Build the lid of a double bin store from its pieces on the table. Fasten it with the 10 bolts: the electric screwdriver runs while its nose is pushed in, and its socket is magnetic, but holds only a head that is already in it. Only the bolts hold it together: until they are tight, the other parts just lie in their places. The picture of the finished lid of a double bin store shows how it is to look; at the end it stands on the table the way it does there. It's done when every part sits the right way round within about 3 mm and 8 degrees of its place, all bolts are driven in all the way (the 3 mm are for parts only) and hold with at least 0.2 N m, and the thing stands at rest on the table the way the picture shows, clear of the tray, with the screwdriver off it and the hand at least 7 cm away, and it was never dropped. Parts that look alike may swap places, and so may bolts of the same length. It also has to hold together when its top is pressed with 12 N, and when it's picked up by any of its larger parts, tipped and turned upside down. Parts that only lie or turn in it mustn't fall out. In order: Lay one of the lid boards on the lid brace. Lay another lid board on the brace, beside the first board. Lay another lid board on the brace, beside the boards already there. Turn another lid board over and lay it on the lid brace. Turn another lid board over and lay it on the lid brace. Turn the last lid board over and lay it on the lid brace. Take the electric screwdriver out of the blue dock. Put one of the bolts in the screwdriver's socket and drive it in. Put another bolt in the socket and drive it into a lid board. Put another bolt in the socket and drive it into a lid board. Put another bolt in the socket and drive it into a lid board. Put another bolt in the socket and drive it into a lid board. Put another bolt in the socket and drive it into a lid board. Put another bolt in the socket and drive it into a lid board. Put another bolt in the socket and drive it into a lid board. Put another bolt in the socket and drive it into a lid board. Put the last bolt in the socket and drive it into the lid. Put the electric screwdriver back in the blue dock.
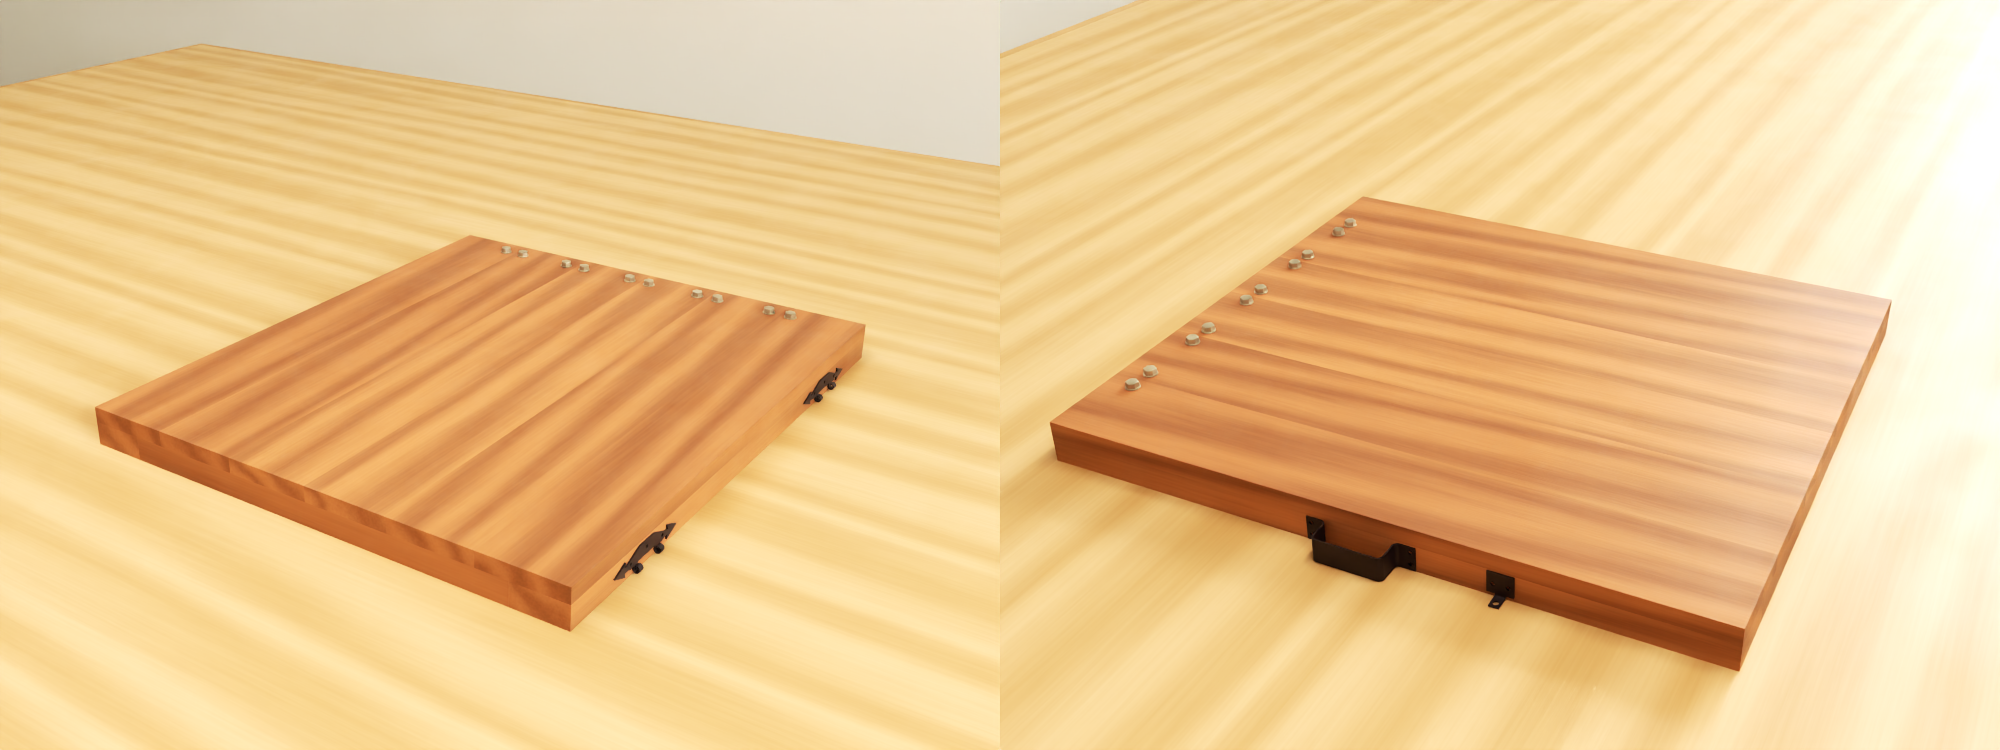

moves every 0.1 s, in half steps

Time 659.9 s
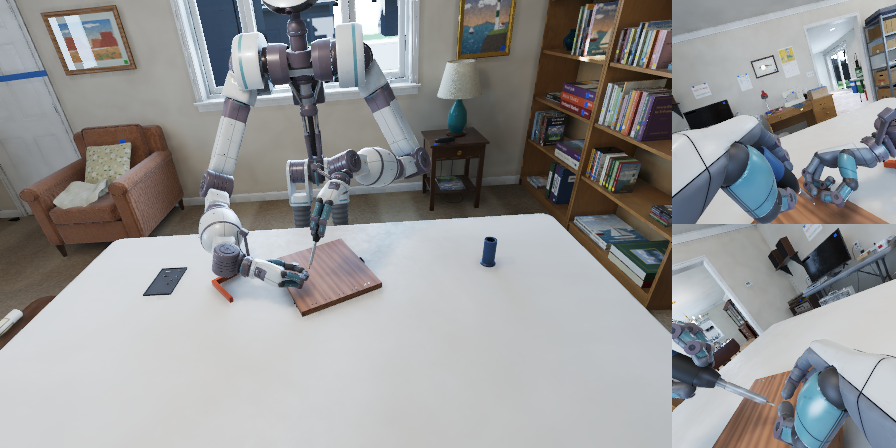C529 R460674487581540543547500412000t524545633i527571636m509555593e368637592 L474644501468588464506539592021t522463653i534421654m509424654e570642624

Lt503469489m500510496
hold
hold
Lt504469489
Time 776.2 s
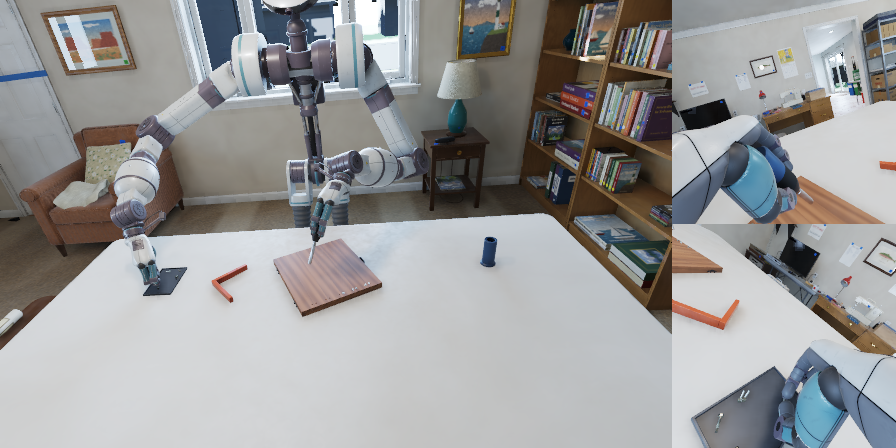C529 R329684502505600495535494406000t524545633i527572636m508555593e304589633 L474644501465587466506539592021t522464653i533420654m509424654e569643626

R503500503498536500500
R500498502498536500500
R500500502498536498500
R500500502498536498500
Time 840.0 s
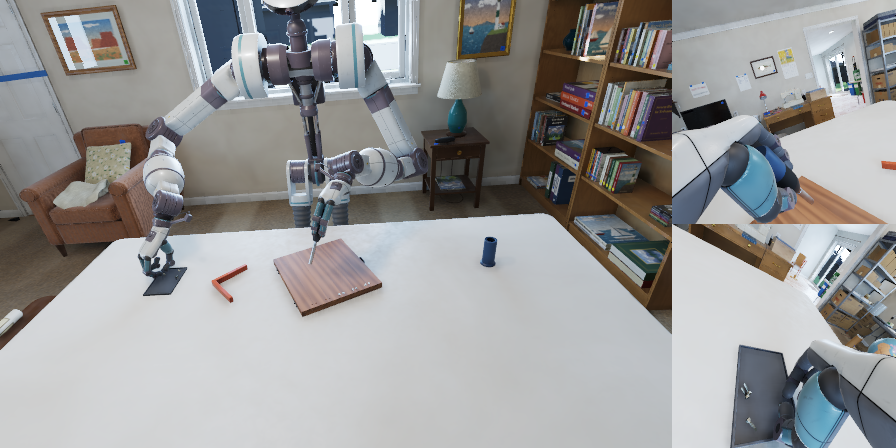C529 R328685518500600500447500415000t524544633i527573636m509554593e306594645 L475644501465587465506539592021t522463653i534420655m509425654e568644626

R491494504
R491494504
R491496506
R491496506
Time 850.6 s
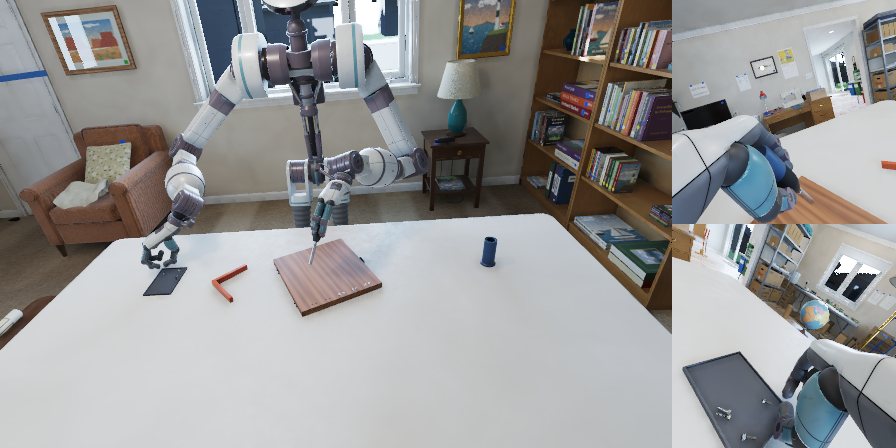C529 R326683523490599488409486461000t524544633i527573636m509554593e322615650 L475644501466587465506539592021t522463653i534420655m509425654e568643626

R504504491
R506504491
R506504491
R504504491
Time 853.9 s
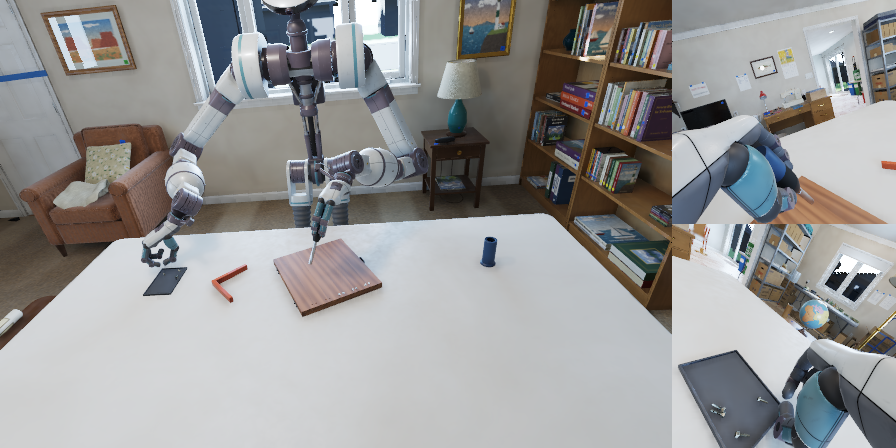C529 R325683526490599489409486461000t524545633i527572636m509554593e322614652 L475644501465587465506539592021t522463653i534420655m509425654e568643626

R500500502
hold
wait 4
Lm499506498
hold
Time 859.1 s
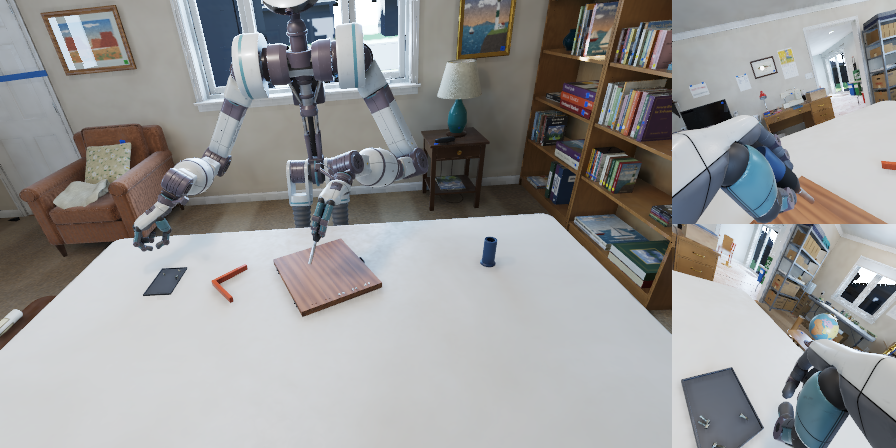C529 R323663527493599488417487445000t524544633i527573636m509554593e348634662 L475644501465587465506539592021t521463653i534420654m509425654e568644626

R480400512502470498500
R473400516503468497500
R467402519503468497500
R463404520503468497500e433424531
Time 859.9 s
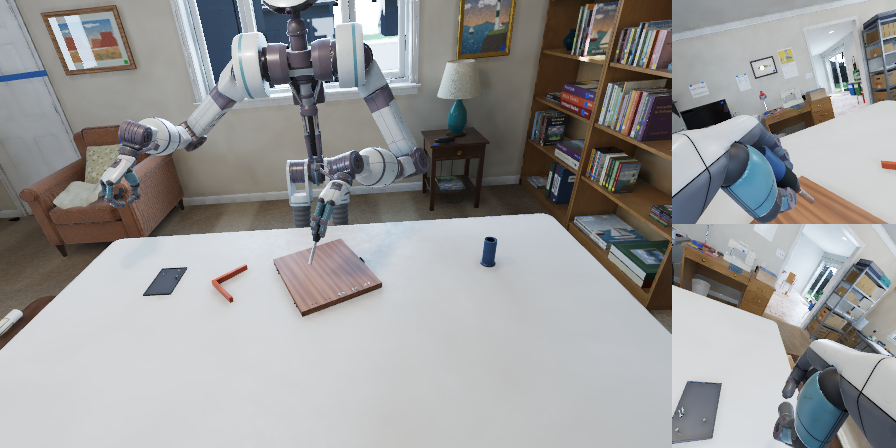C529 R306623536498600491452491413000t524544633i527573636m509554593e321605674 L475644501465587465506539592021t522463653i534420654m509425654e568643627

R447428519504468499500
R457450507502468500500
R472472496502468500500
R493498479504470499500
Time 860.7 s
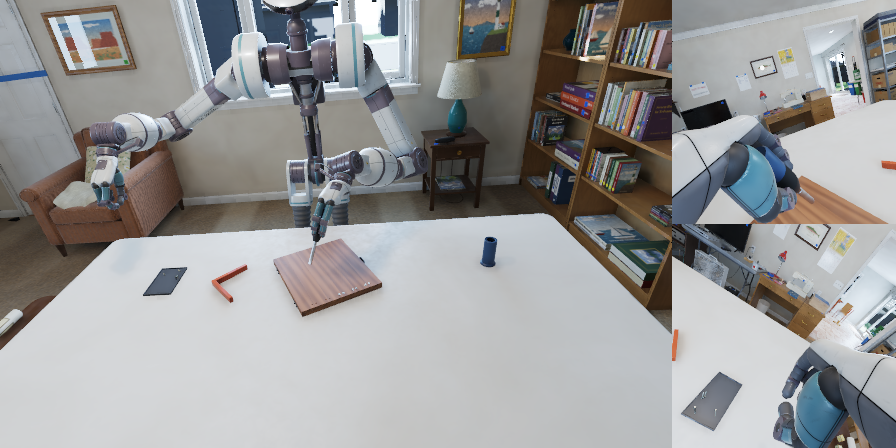C529 R306625527502600496497496400000t524544633i527573636m509554593e310591669 L475644501466587465506539592021t522463653i534420654m509425654e568643627

R549580453500468500500
R545586460500470502500
R539588463500470502500
R536594468500470500500
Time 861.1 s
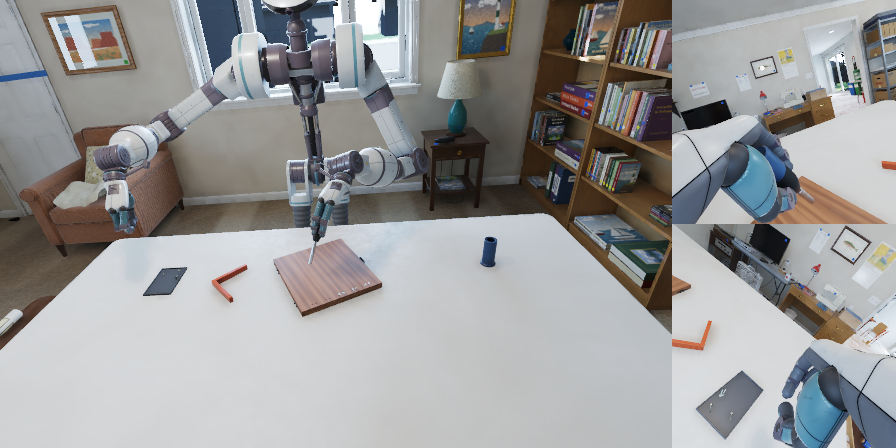C529 R315643519501600498521498402000t524544633i527573636m509554593e306589659 L475644501466587465506539592021t522463653i534420654m509425654e568643626

R533596473500468500500
R528600478500468502500
R523600481500470502500
R517600484500472500500
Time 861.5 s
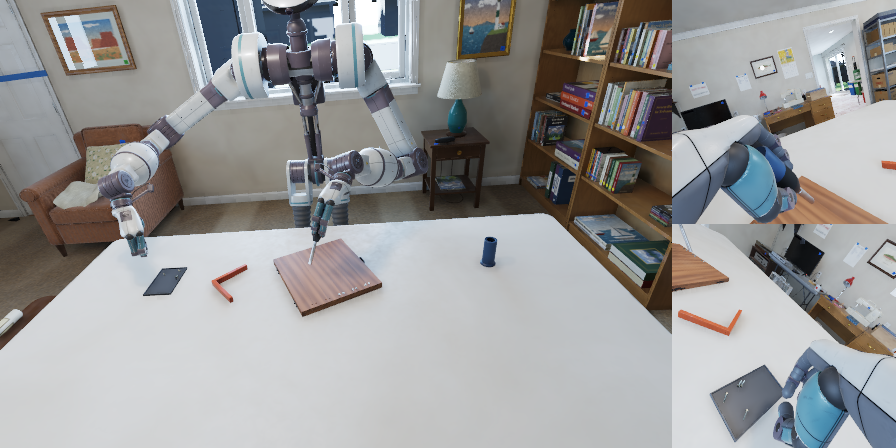C529 R321665514500600499543499410000t524544633i527573636m509554593e307593649 L475644501466587465506539592021t522463653i534420654m509425654e568643626

R514592487500474500500
R510576492500480502500
R507558496500486502500
R504536499500492500500
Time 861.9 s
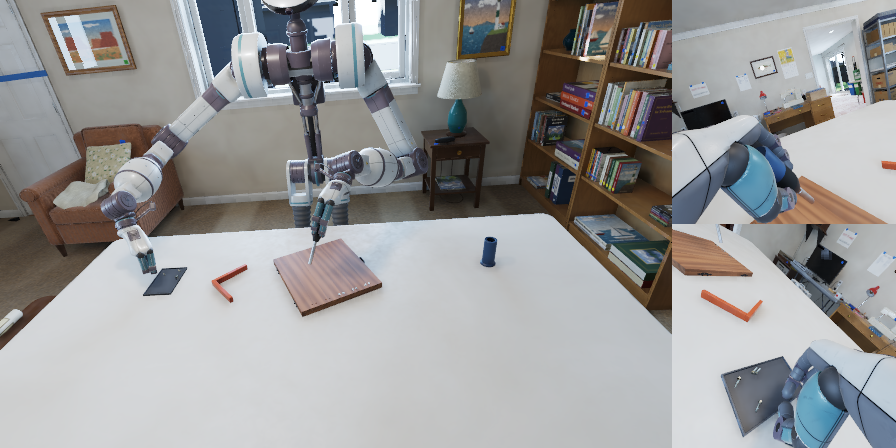C529 R323680513500600500555500416000t524544633i527573636m509554593e311601642 L475644501466587465506539592021t522463653i534420654m509425654e568643626

R502522500
hold
hold
hold
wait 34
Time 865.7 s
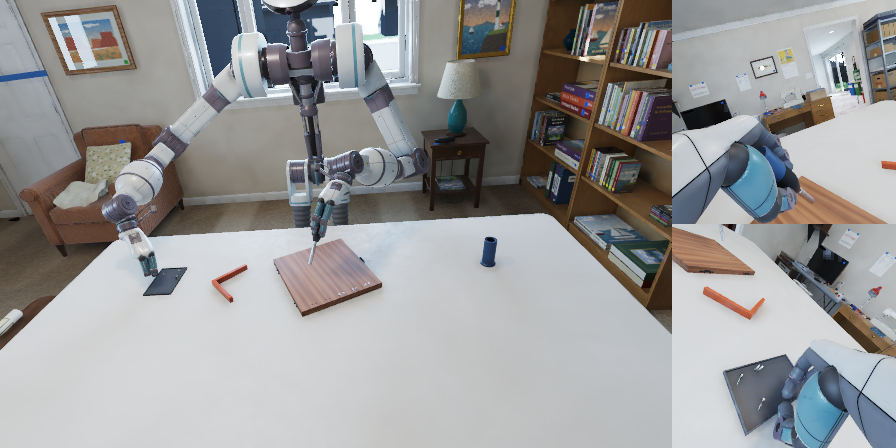C529 R323682512500600500555500417000t524544633i527573636m509554593e312603642 L475644501466587465506539592021t522463653i534420654m509425654e568643626

R503502503
R507504505
R509504506
R509502506498500500500
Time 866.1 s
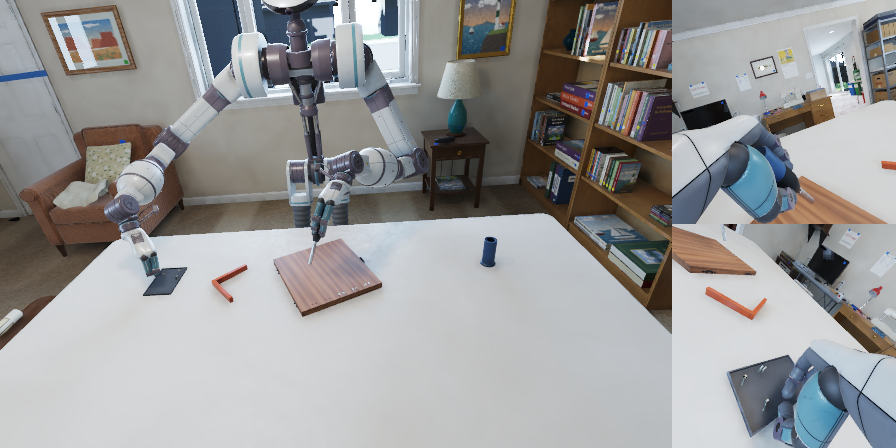C529 R324683513500600500555500417000t524544633i527573636m509554593e312603642 L475644501466587465506539592021t522463653i534420654m509425654e568643627

R509502506
R509504506
R509504506
R509504506
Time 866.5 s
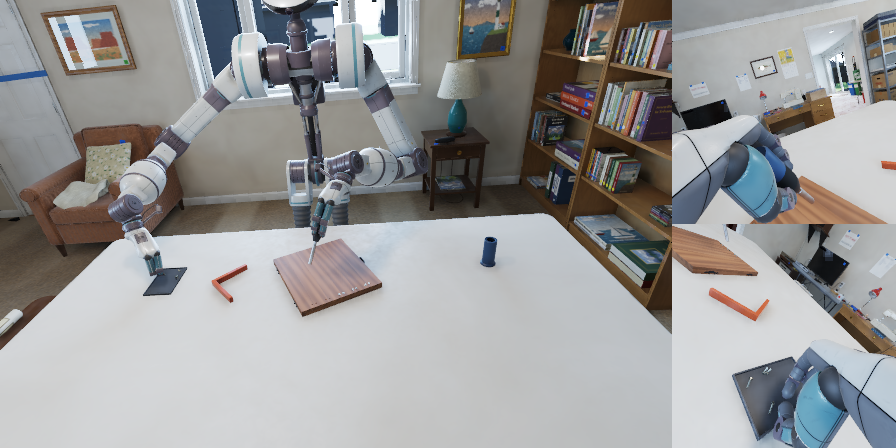C529 R326683515500600499555499417000t524544633i527573636m509554593e313603644 L475644501466587465506539592021t522463653i534420654m509425654e568643627

R508504507
R508504507498500502500
R509504506
R507506505500500500500
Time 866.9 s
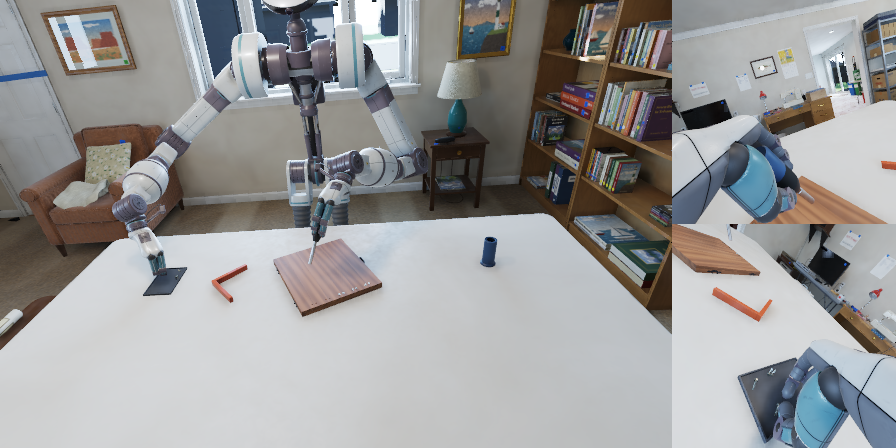C529 R328684516499600498555499417000t524544633i527573636m509554593e313603646 L475644501465587465506539592021t522463653i534420654m509425654e568643626

R502508502
R500510500
R500510500
R500510500
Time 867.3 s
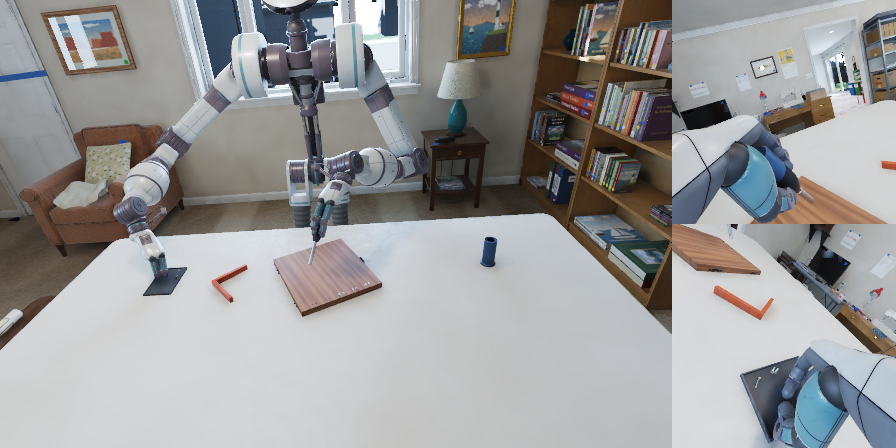C529 R328686516499600499555499417000t524544633i527573636m509554593e314605646 L475644501466587465506539592021t522463653i534420654m509425654e568643626

R500506500
R500504500
R502502498
R503500497
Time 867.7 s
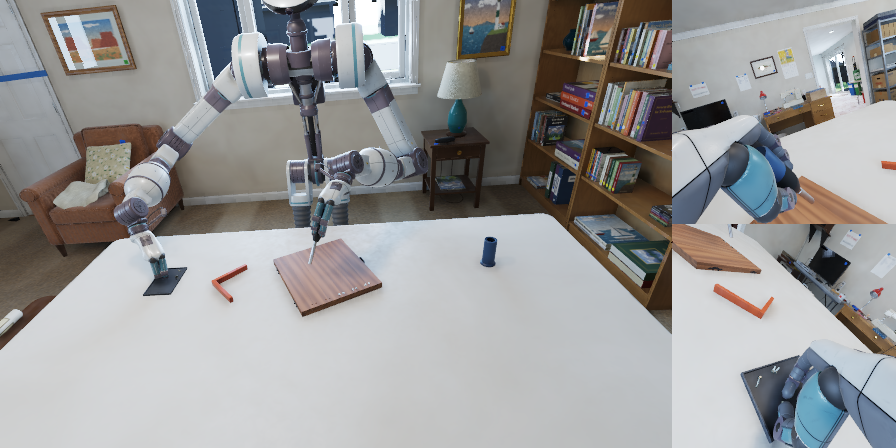C529 R328687516499600499555499417000t524544633i527573636m509554593e314605645 L475644501466587465506539592021t522463653i534420654m509425654e568643626

R505498495
R505500495
R503500495
R503500495
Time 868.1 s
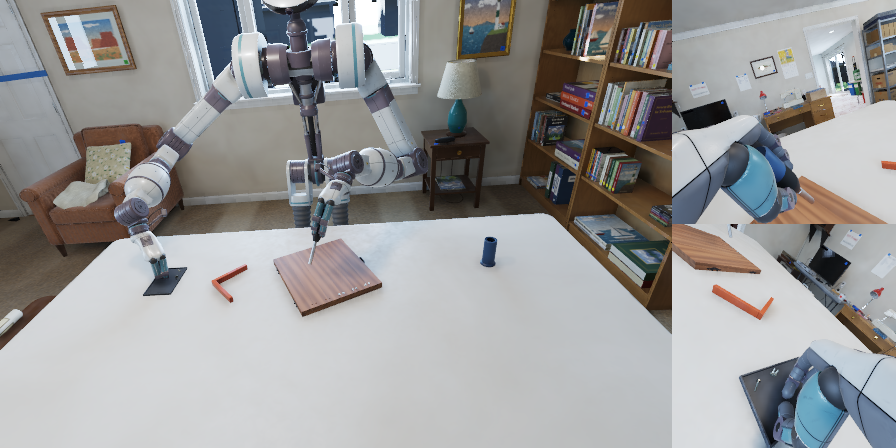C529 R329687515499600499555499417000t524544633i527573636m509554593e314606644 L475644501466587465506539592021t522463653i534420654m509425654e568643626

R503500493
R503500495
R502500498
R500498500
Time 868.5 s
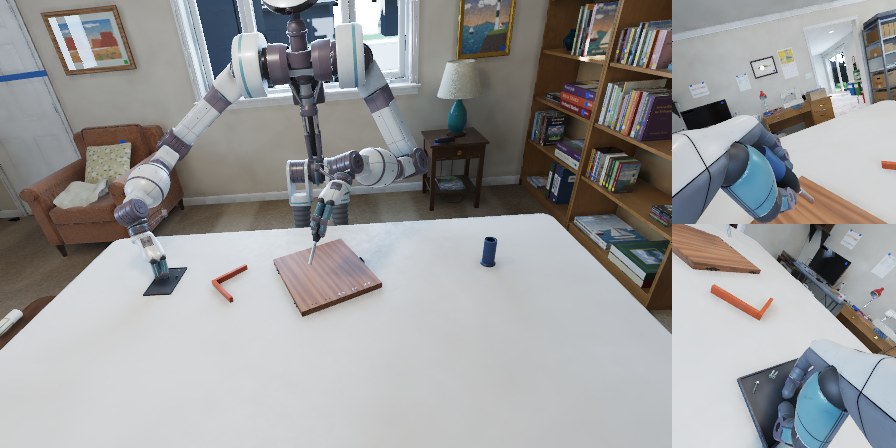C529 R330687514499600499555499417000t524544633i527573636m509554593e315606643 L475644501466587465506539592021t522463653i534420654m509425654e568643626

R500492500
R500488500
R500488500
R498490498
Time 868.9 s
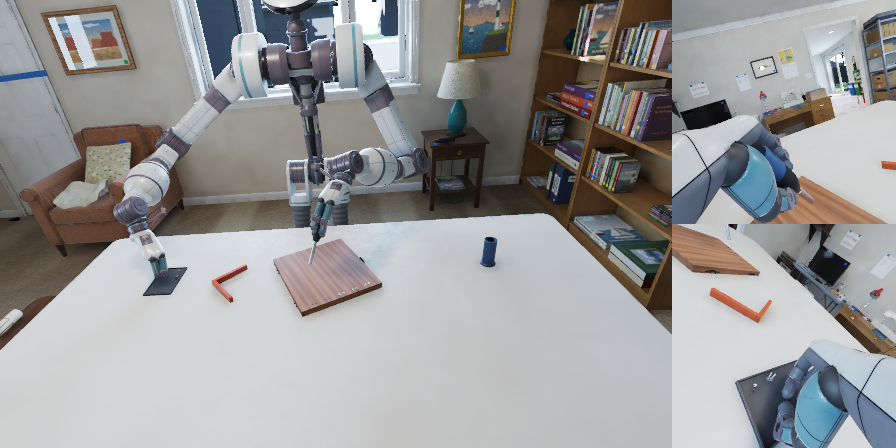C529 R330685514499600499555499417000t524544633i527573636m509554593e314605644 L475644501465587465506539592021t522463653i534420654m509425654e568643626

R493494497
R491496496
R491496496
R491494494
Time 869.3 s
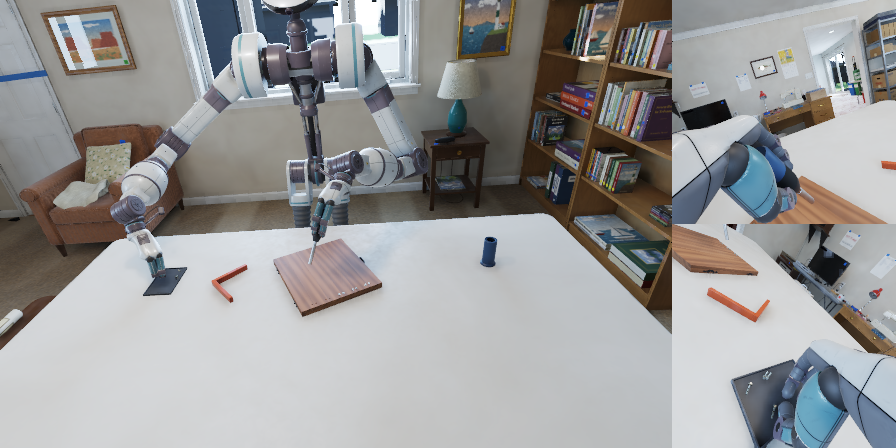C529 R328684513499600499555499417000t524544633i527573636m509554593e313605643 L475644501466587465506539592021t522463653i534420654m509425654e568643627

R492494493
R492494493
R493496495
R491496496
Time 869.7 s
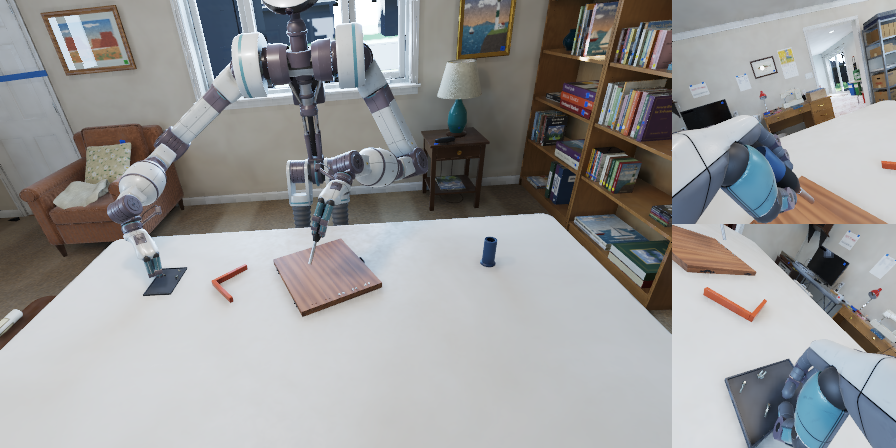C529 R326683512499600499555499417000t524544633i527573636m509554593e313604642 L475644501466587465506539592021t522463653i534420654m509425654e568643627

R491496494
R491496494
R491496494
hold
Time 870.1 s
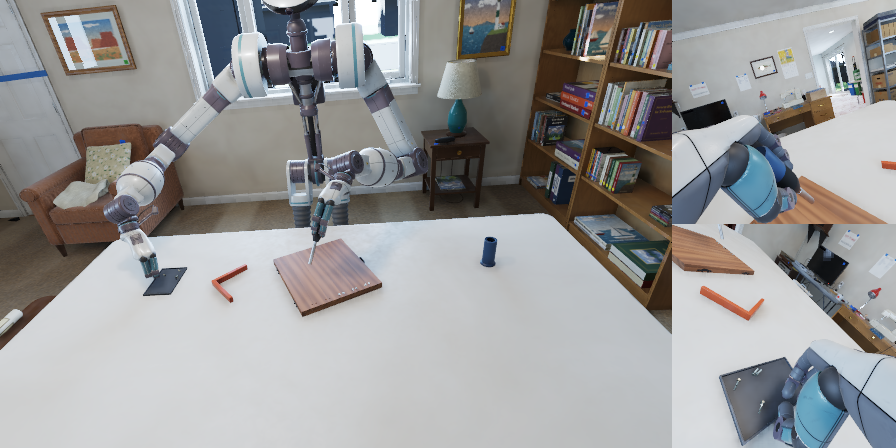C529 R324682510499600499555499417000t524544633i527573636m509554593e313604640 L475644501466587465506539592021t522463653i534420654m509425654e568643627

R498496498
hold
hold
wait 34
R500498500i500499500
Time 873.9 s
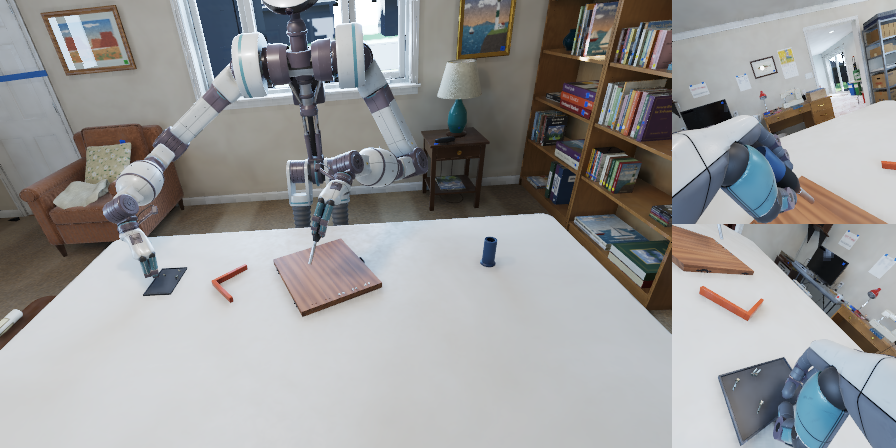C529 R324682510499600499555499417000t524544633i527573636m509554593e313604640 L475644501466587465506539592021t522463653i534420654m509425654e568643626

R500492500500502500500
R500484500500506500500
R500474500498512500500
R500464502498518498500
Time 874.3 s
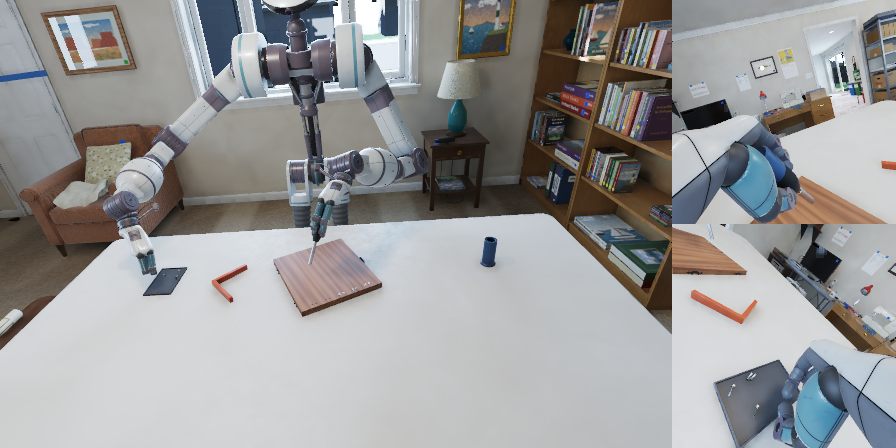C529 R324677510499600498550499413000t524544633i527572636m509554593e312602642 L475644501465587465506539592021t522463653i534420654m509425654e568643626

R501454504498524498500
R499450506496530499500
R499450506496534499500
R499450506496536499500
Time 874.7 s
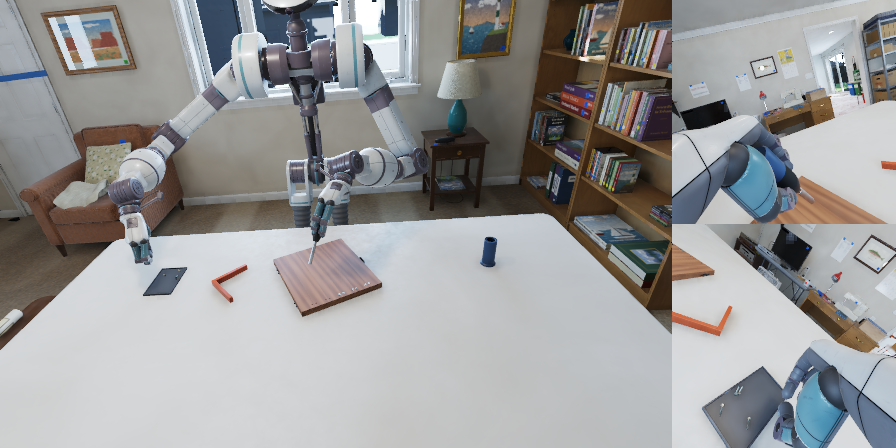C529 R324666511500600496528496404000t524544633i527572636m509554593e310599649 L475644501465587465506539592021t522463653i534420654m509425654e568643626

R500448508496538499500e514514536
R501450512496538499500
R501452516496536499500
R500458518496536499500
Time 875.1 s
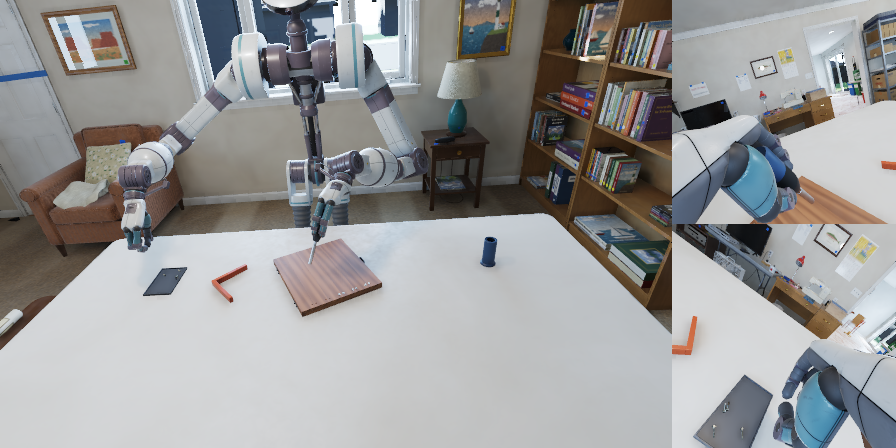C529 R324655514499600492500492400000t524544633i527572636m509554593e314603657 L475644501465587465506539592021t522463653i534420654m509425654e568643626

R499472523498536498500
R500490527498538500500
R500508529498538500500
R501526526498536500500
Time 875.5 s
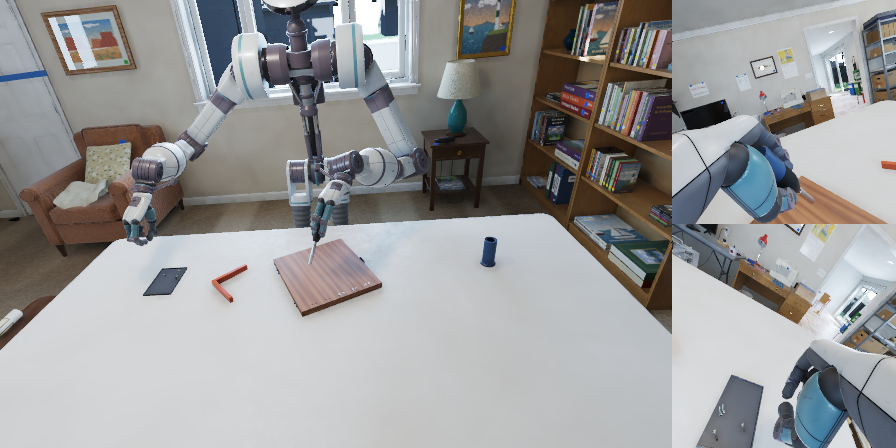C529 R324654519498600490472490404000t524544633i527572636m509554593e324613663 L475644501465587465506539592021t522463653i534420654m509425654e568643626

R500538520496536501500
R501548516496536501500
R502554512498536498500
R504556507498538498500
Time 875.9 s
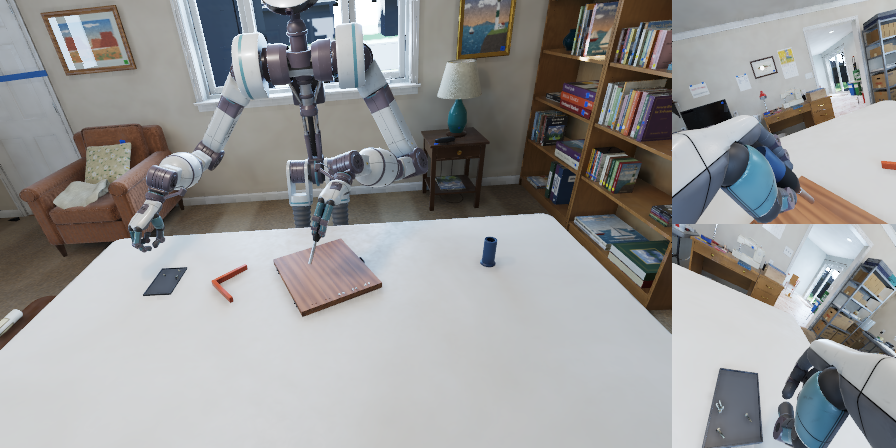C529 R323664523497599488447488416000t524544633i527572636m509554593e339627666 L475644501466587465506539592021t522463653i534420654m509425654e568643626

R503554505498538500500
R503556505498536500500
R502554502498532500500
R504554501498528500500
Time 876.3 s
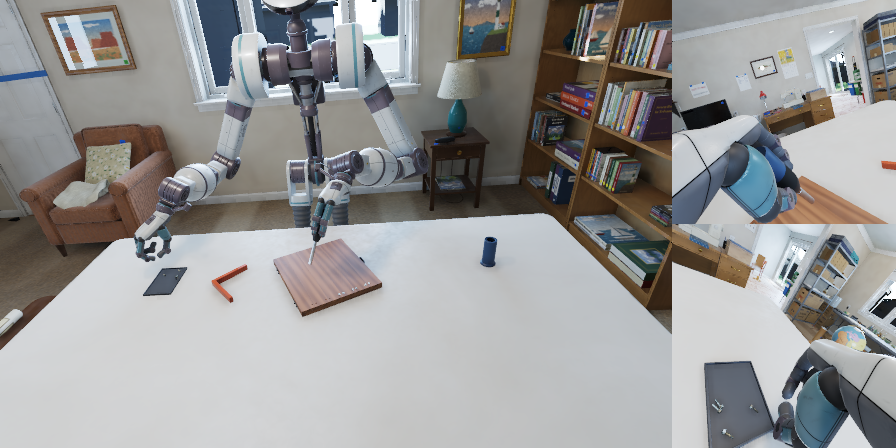C529 R323675524495599487427487433000t524544633i527572636m509554593e357639663 L475644501466587465506539592021t522463653i534420654m509425654e568643626

R504546499498522502500
R504536501500516502500
R502524500500510500500
R502516500 Lm500506498
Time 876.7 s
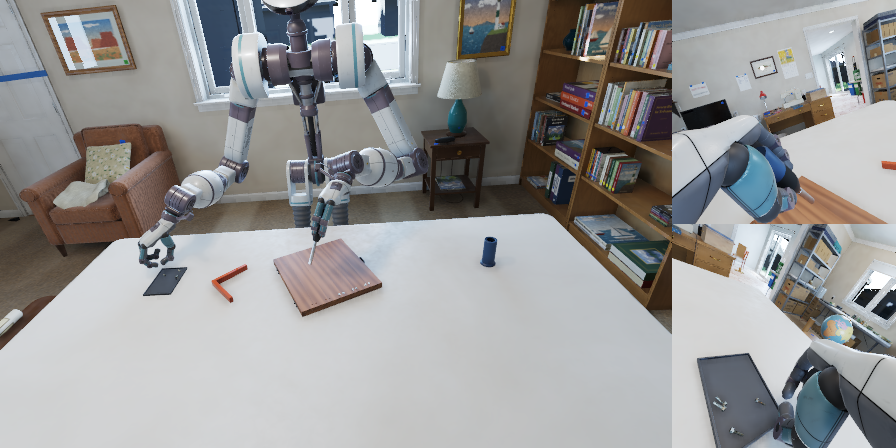C529 R324682524493599487420487441000t524544633i527572636m509554593e367644661 L475644501466587465506539592021t522463653i534420654m509425654e568643626

R500508500
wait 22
Lt505469489
hold
hold
hold
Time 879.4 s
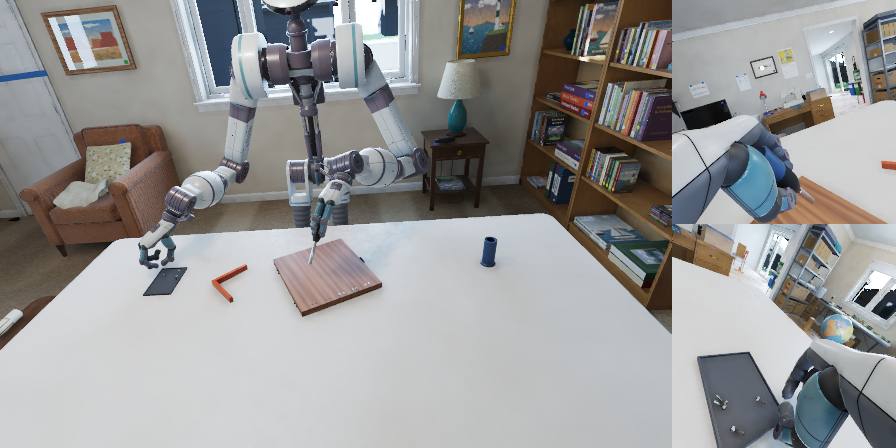C529 R324682524493599487420486441000t524544633i527572636m509554593e367644661 L475644501466587465506539592021t522463653i534420654m509425654e568643626

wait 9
R502500500i500501500
R505502495500504500500
R507504492500506500500
R509504492500506500500
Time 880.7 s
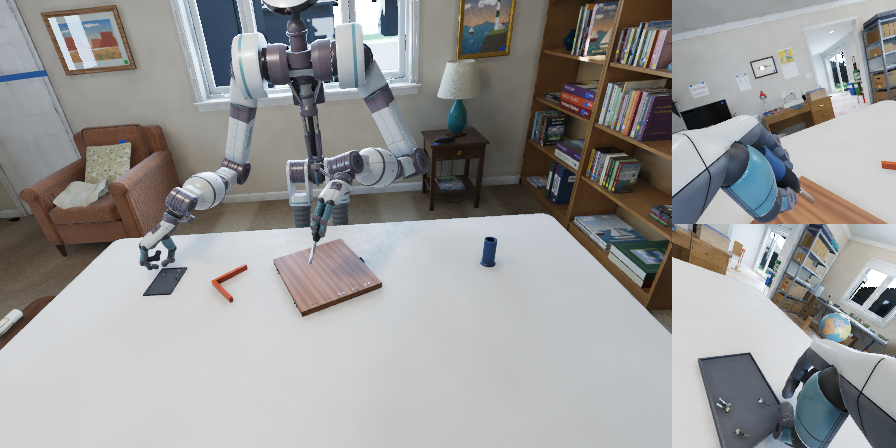C529 R325683523493599487419486443000t524544633i527573636m509554593e369645659 L475644501466587465506539592021t522463653i534420654m509425654e568643626

R509504492500506500500
R507504492
R507504492500504502500
R505504493500506500500
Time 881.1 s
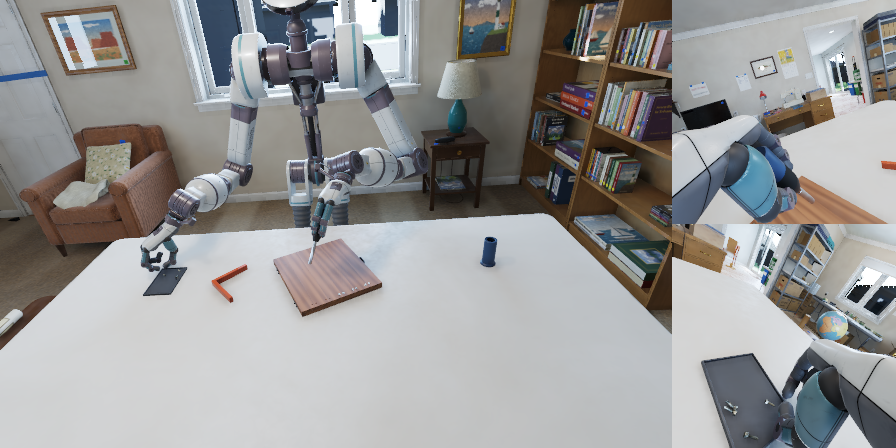C529 R326684521492599487417486446000t524544633i527573636m509554593e372647656 L475644501466587465506539592021t522463653i534420654m509425654e568643626

R506504491500506500500
R507506492500506500500
R507504492500506500500
R507504492500506500500
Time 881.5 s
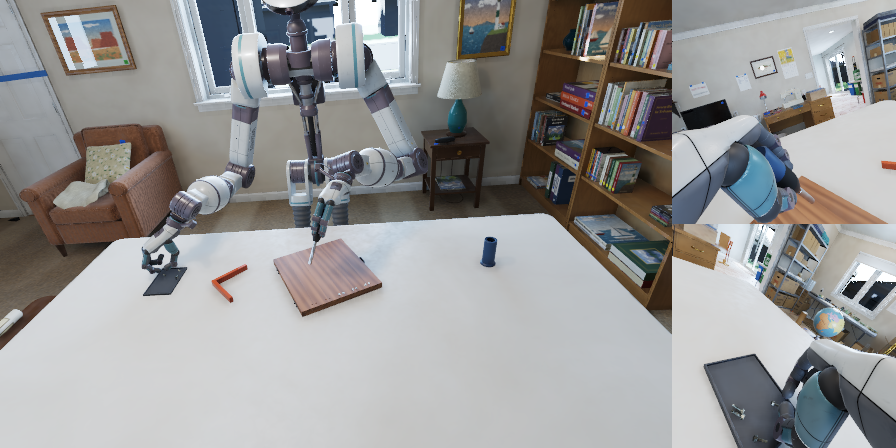C529 R328685519492599487414486450000t524544633i527573636m509554593e375649653 L475644501466587465506539592021t522463653i534420654m509425654e568643626

R505506495
R503510497
R500512500
R500512500
